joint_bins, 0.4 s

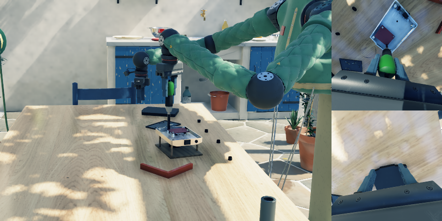R joints 50 58 -62 98 69 -86 54, 755 -426 66, 1 0 -100, -32 -95 0, 62. L joints 59 43 -61 115 71 -105 14, 691 164 220, 0 1 -100, 77 64 1, 37. Torso joints 727. Camera 952 1983 593, -13 -96 -24, -99 13 2

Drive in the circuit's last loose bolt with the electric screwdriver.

128 128 128 129 128 128 128 143 141 132 116 129 137 135 132 2 128
